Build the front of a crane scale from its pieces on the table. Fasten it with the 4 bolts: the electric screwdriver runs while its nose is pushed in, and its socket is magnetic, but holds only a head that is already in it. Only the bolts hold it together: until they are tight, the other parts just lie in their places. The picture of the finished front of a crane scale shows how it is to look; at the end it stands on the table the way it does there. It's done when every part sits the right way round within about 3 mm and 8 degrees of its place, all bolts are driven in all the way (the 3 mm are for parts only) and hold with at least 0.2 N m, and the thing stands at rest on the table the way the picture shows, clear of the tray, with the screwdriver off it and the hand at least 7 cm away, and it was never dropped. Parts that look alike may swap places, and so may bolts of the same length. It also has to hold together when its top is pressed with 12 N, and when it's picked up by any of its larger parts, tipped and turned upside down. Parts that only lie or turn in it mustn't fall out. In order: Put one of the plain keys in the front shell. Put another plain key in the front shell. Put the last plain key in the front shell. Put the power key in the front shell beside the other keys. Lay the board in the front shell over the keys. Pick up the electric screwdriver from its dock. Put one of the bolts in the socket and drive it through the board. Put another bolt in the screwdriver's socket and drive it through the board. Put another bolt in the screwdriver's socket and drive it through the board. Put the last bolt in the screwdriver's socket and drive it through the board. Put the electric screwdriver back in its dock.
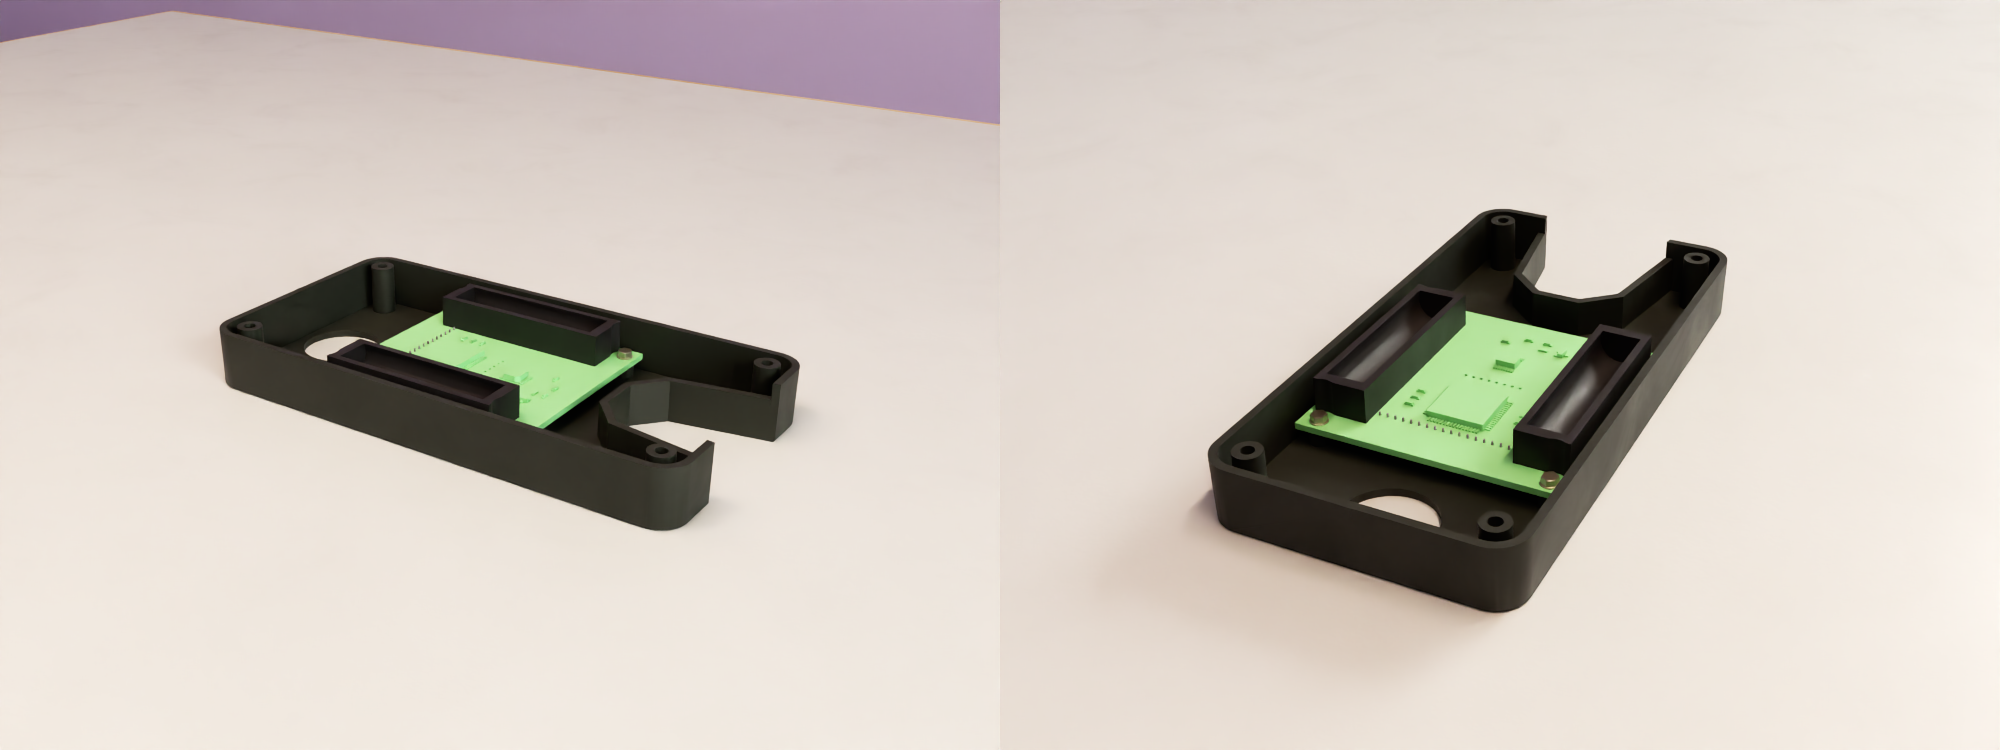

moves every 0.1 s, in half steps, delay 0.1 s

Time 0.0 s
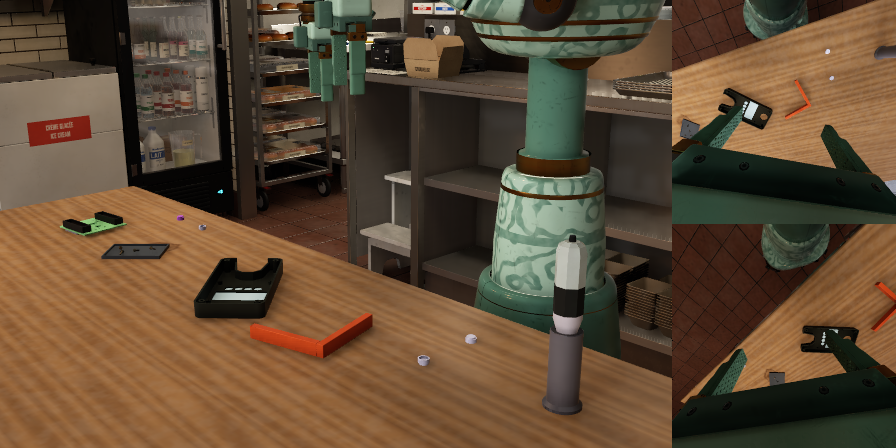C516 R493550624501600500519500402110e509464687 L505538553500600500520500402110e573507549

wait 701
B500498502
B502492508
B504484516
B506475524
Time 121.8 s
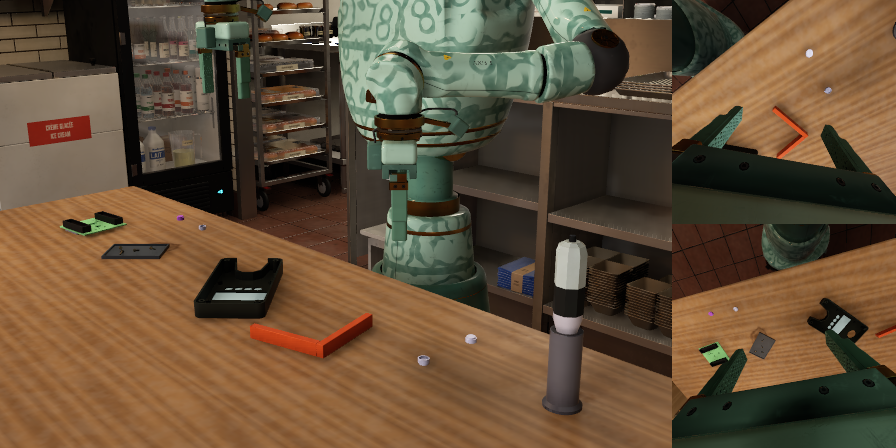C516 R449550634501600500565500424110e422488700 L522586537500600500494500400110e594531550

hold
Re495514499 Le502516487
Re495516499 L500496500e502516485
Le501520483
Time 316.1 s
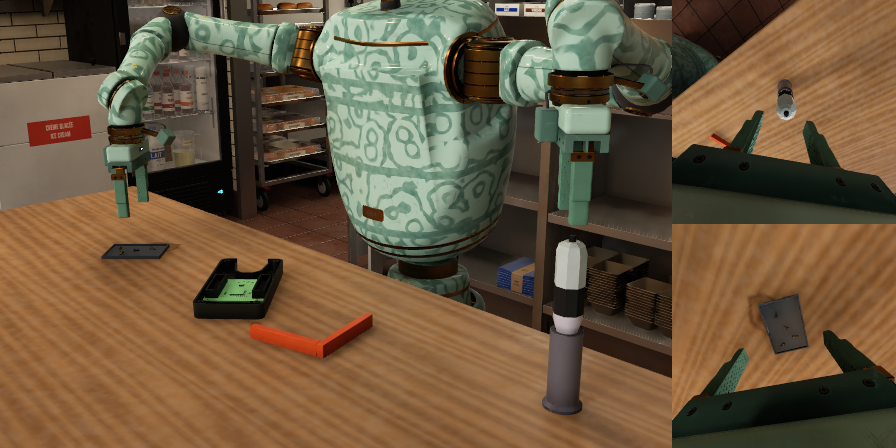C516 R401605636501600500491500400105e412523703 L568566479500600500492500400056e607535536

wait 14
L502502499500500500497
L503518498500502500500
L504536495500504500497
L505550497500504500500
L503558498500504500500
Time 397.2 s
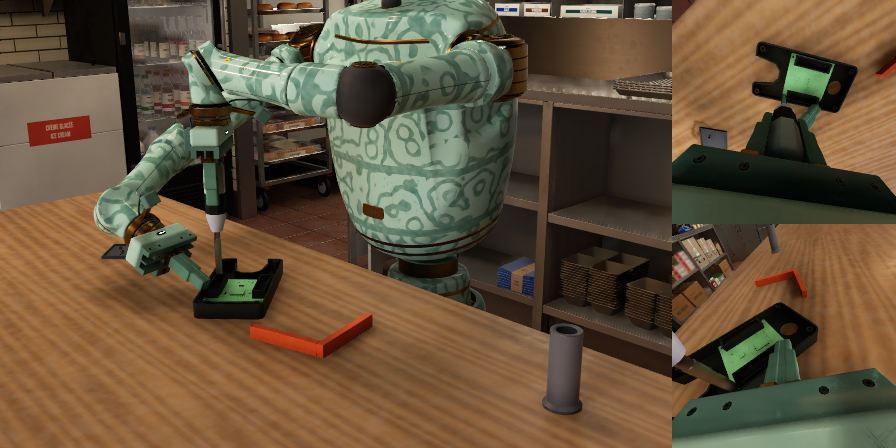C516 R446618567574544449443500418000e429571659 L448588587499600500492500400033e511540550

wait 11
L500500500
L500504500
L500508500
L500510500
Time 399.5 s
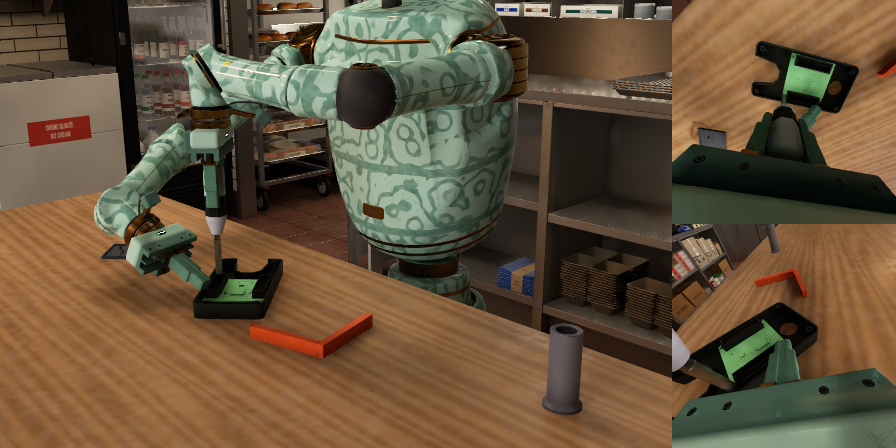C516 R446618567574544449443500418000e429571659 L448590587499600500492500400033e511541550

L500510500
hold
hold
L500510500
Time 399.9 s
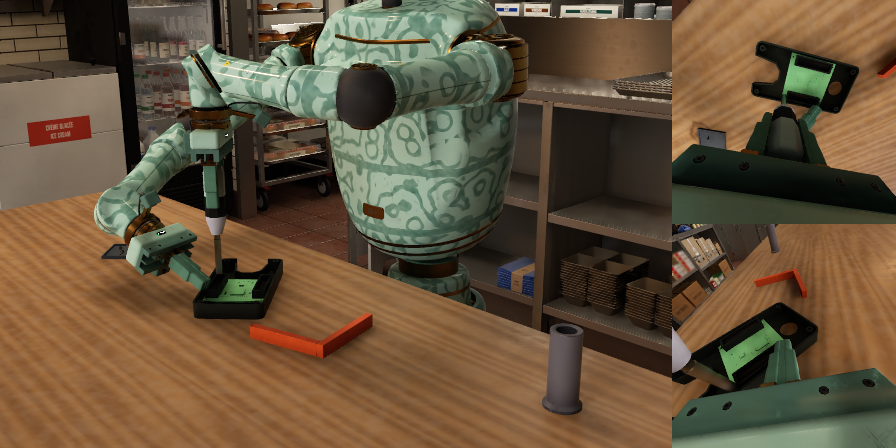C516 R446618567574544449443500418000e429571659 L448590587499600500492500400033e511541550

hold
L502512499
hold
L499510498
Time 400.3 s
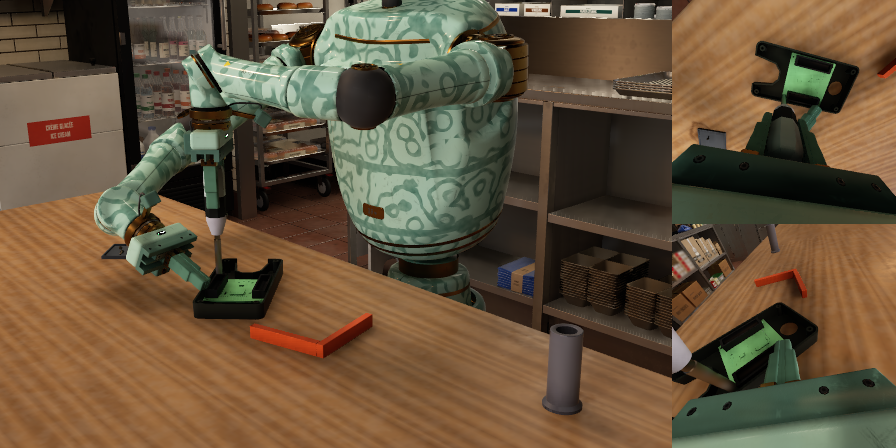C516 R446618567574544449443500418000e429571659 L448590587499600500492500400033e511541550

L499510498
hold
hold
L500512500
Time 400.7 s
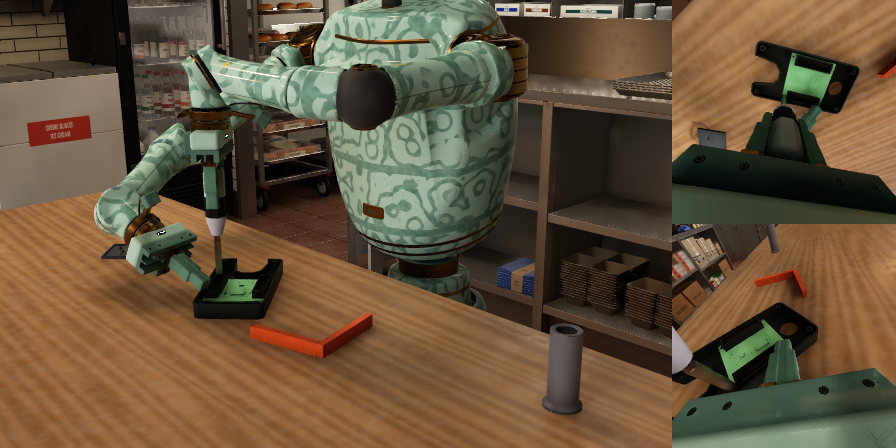C516 R446618567574544449443500418000e429571659 L448590587499600500492500400033e511541550

hold
hold
hold
hold
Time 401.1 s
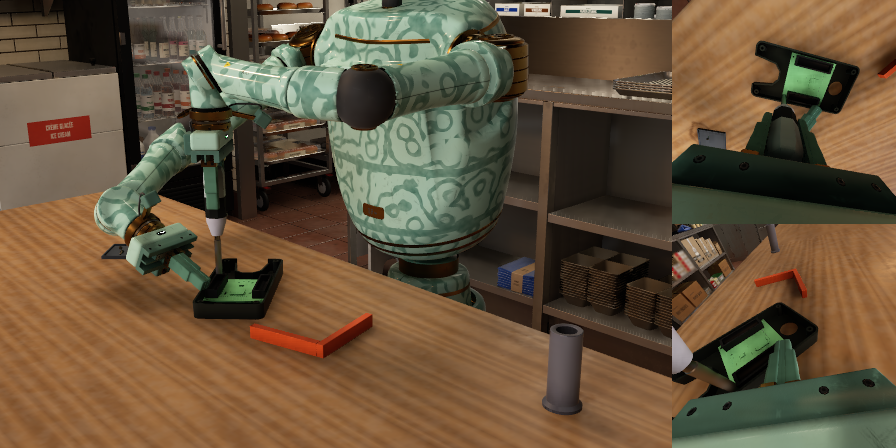C516 R446618567574544449443500418000e429571659 L448590587499600500492500400033e511541550

hold
hold
hold
hold
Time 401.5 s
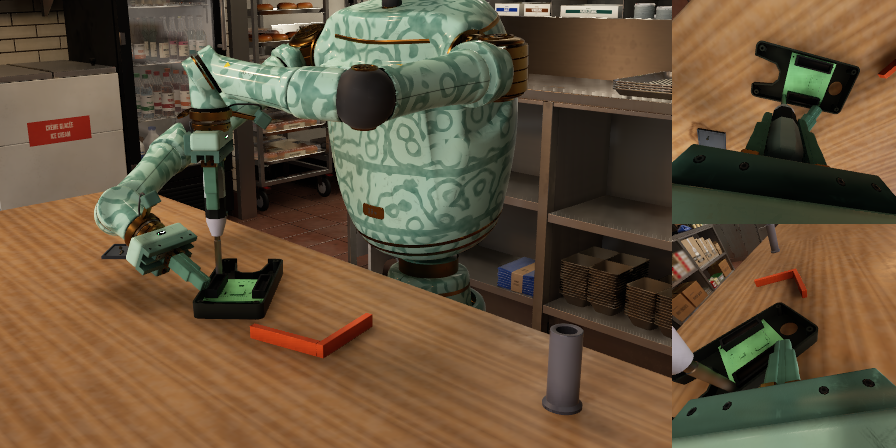C516 R446618567574544449443500418000e429571659 L448590587499600500492500400033e511541550

hold
L502512499
hold
hold
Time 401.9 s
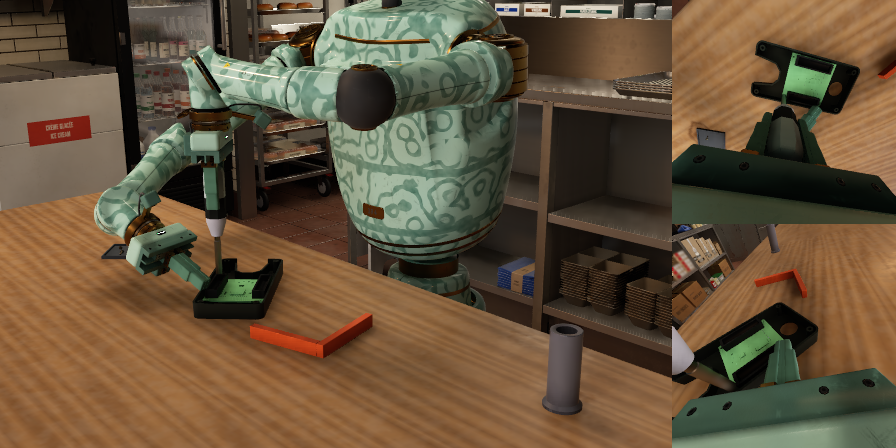C516 R446618567574544449443500418000e429571659 L448590587499600500493500400033e511541550

L499510498
hold
hold
hold
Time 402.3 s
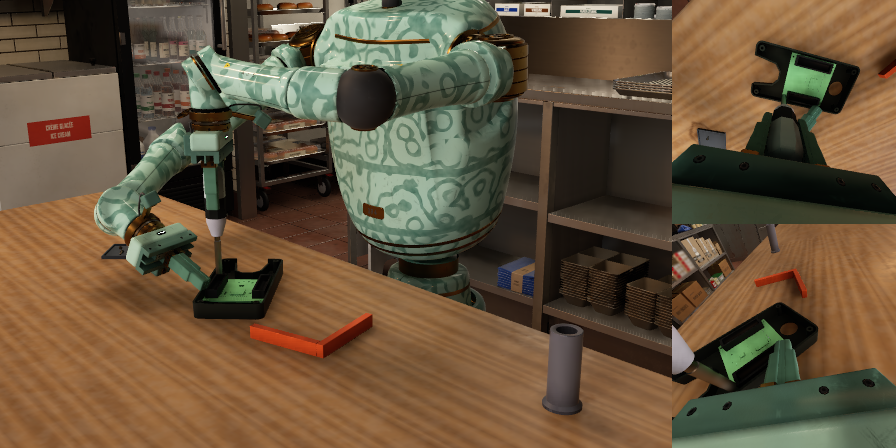C516 R446618567574544449443500418000e429571659 L448590587499600500492500400033e511541550

hold
Le501420502
hold
hold
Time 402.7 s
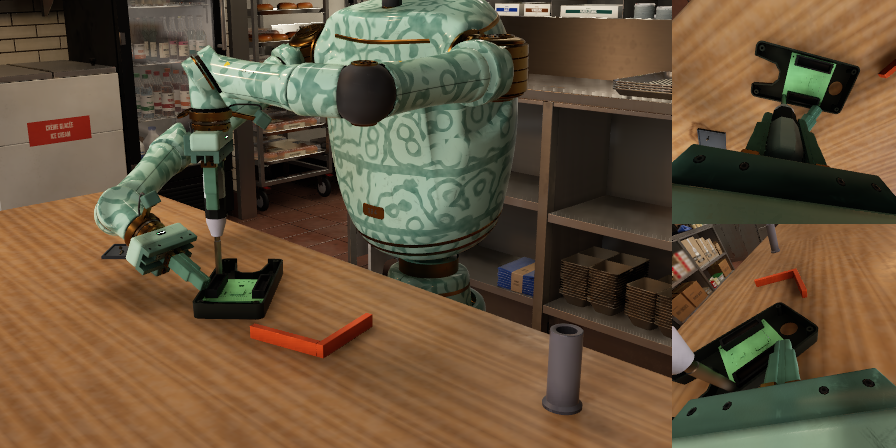C516 R446618567574544449443500418000e430571658 L448590587499600500492500400033e511535550

L500510500
hold
hold
hold
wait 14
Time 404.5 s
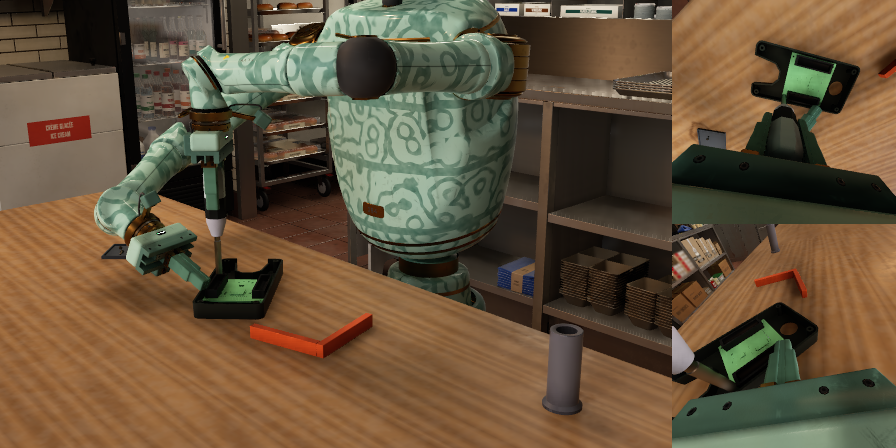C516 R446618567574544449443500418000e430571658 L448590587499600500492500400033e511530550

hold
hold
hold
hold
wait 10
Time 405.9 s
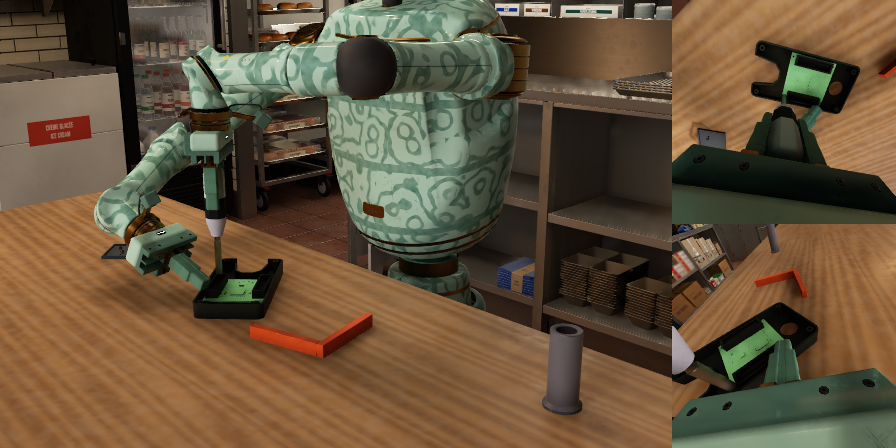C516 R446618567574544449443500418000e430571658 L448590587499600500492500400033e511530550

hold
hold
hold
hold
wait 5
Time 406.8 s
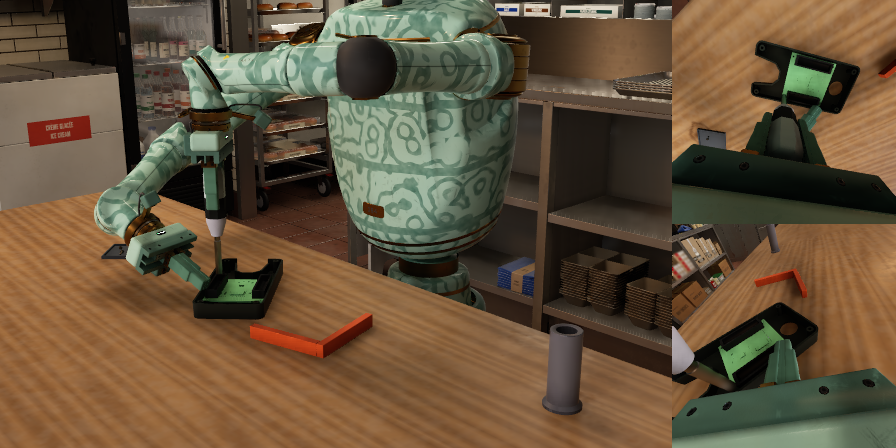C516 R446618567574544449443500418000e430571658 L448590587499600500492500400033e511530550

hold
hold
hold
hold
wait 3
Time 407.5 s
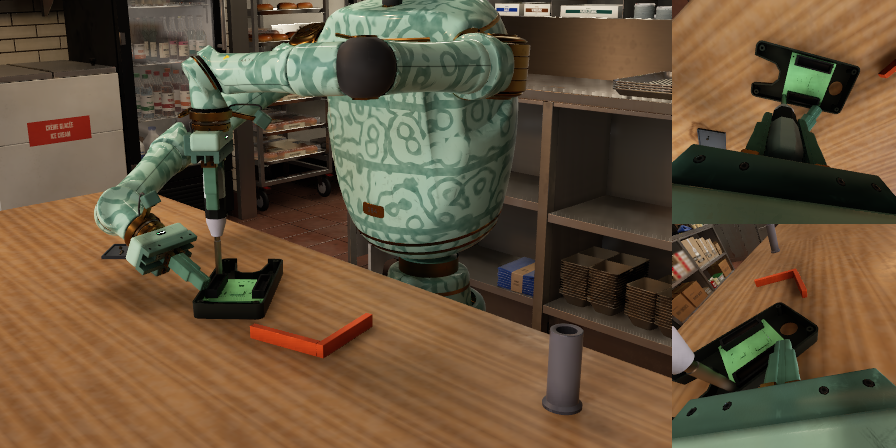C516 R446618567574544449443500418000e430571658 L448590587499600500492500400033e511530550

hold
hold
hold
hold
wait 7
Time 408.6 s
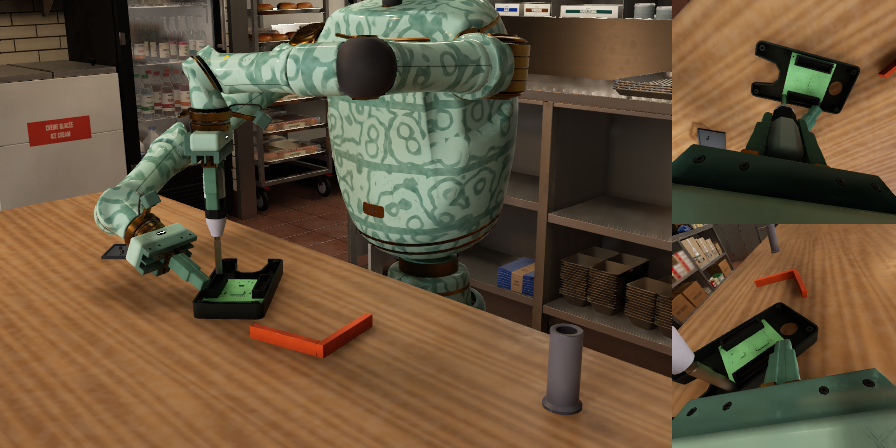C516 R446618567574544449443500418000e430571658 L448590587499600500492500400033e511530550

hold
hold
hold
hold
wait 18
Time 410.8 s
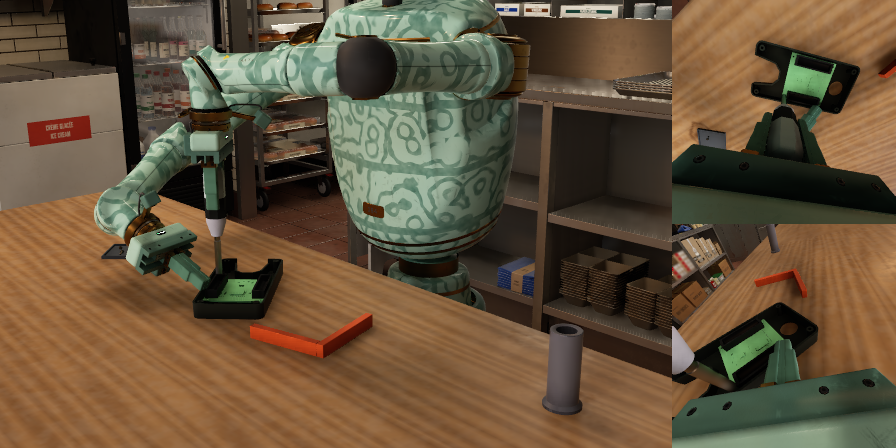C516 R446618567574544449443500418000e430571658 L448590587499600500492500400033e511530550

hold
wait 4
L500508500
L500502500
L500494500
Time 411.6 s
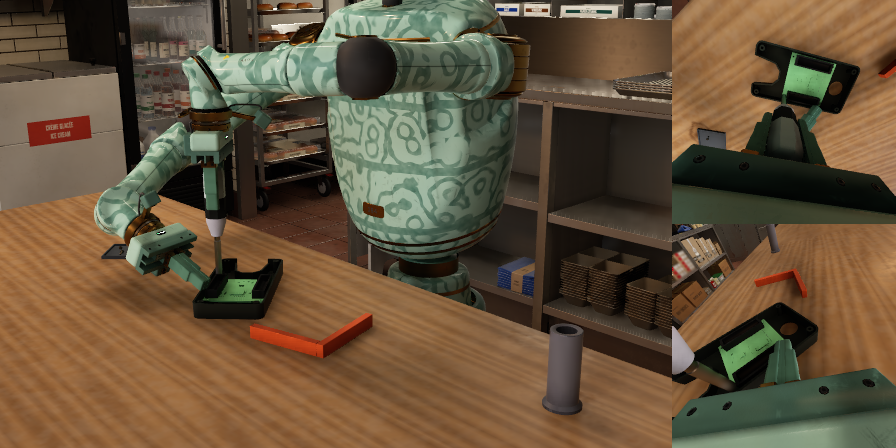C516 R446618567574544449443500418000e430571658 L448590587499600500492500400033e511530550

L502488499
L502482499
L500464500
L500448500
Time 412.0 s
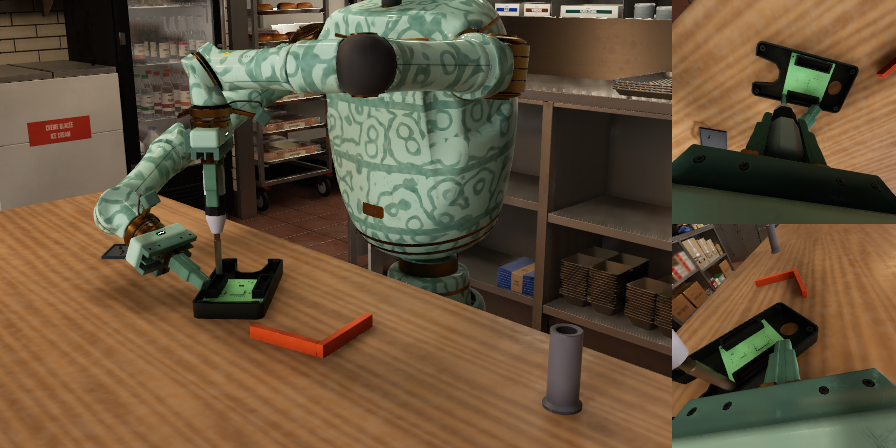C516 R446618567574543449443500418000e430571658 L448588587499600500492500400033e511529550

L500434500
R498504501 L500428500
R497492502 L498440501
R490474506 L498462501
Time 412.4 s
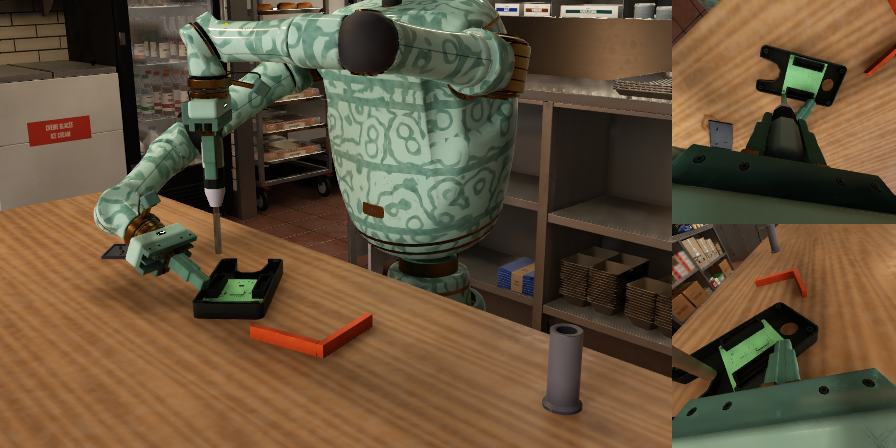C516 R446618567574544449443500418000e430571658 L448576587499600500492500400033e512520551

R475454520 L498480501
R460448535505506497500
R453456546518522492500 L501498502
R456470552529538485500e454476588
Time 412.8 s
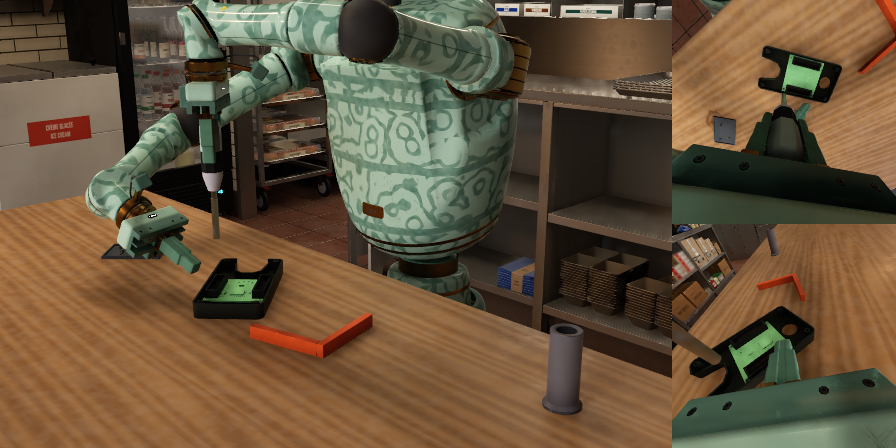C516 R441611571573545448442502419000e424567664 L448571587500600500492500400033e512517552

R465486551534546482500
R473498549537548480514
R478504545539548479506
R481504546537548480500
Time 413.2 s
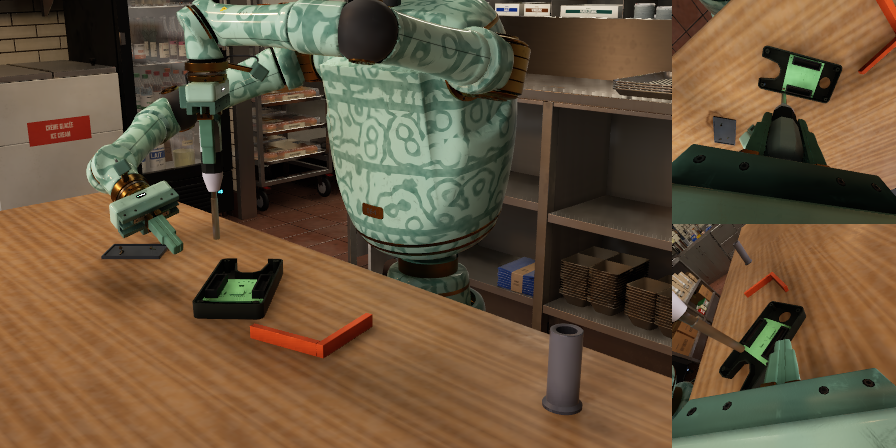C516 R433607581561551439421527444003e417562683 L448571587500600500492500400033e512517552

R479502547537550480500
R477504548539550479505
R477504548539548479500
R477504548537548480500
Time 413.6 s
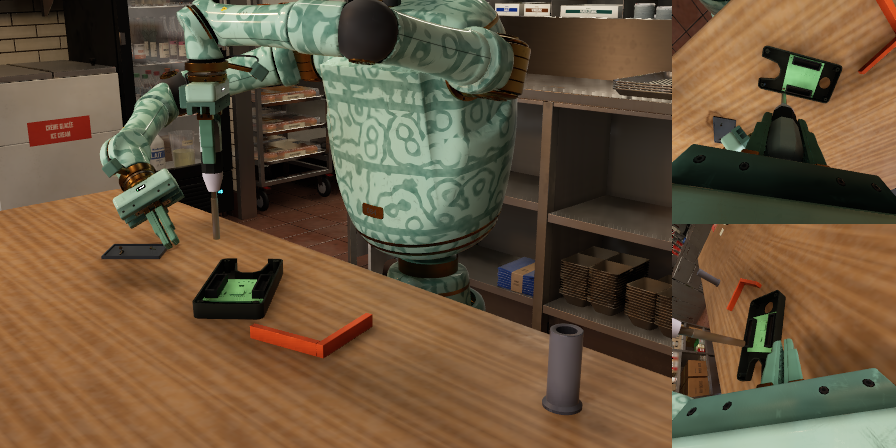C516 R428608591546561435414549486004e413555695 L448571587500600500492500400033e512518552

R478504550538548482500
R479504552540548481500
R481502551539550479500
R480502553539550479504
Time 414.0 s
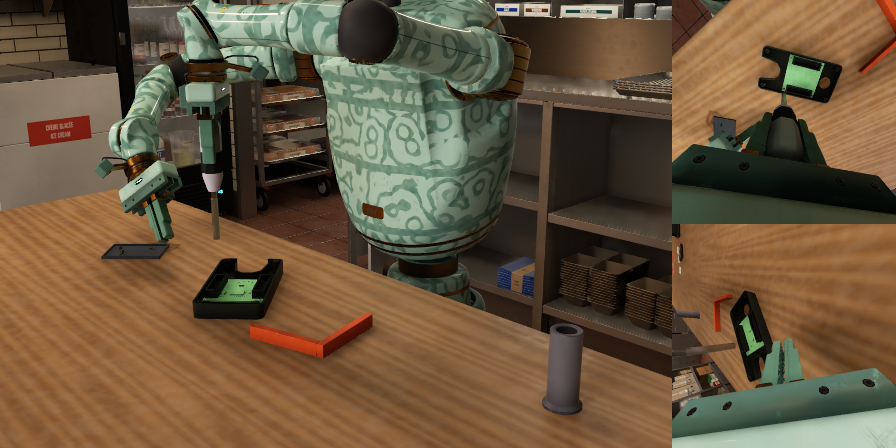C516 R423609601532573440425558530004e412546703 L448571587500600500492500400033e512518552

R480502553538548482500
R481502551538548482500e500462507
R481504551540550481500
R482502552540548481500
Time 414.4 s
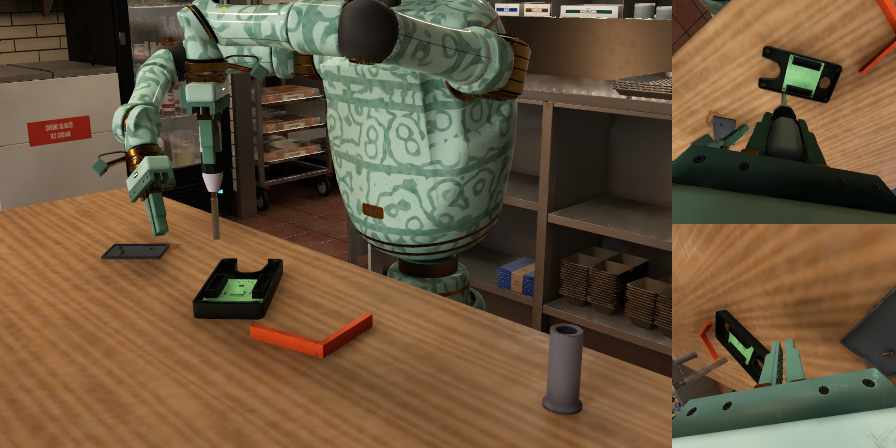C516 R419609612524584451451554569006e412538707 L448571587500600500492500400033e512518552

R482502552540548481500
R484500551539550479503
R485500549539550479500
R486502550540548481500
